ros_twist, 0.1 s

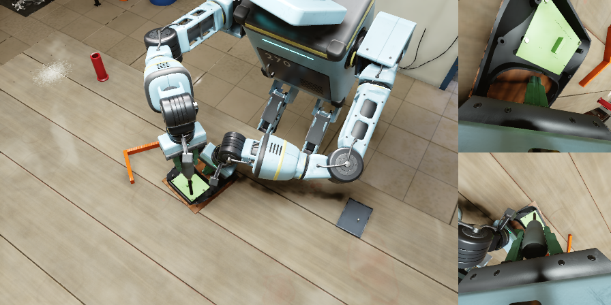R 609 -54 218, 0 1 -100, 88 -48 0, 37. L 498 -81 21, 5 -47 -88, 8 -88 47, 0. Base. Camera 1035 377 1062, -49 -34 -80, -56 83 -1

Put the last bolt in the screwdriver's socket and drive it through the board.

right_twist: {linear: {x: -0.002, y: 0.007, z: 0.073}, angular: {x: 0.00, y: 0.00, z: 0.00}}
right_gripper: {position: 0.000}
left_twist: {linear: {x: -0.008, y: 0.026, z: 0.065}, angular: {x: 0.01, y: 0.02, z: 0.08}}
left_gripper: {position: 0.001}
cmd_vel: {linear: {x: 0.000, y: 0.000}, angular: {z: 0.00}}
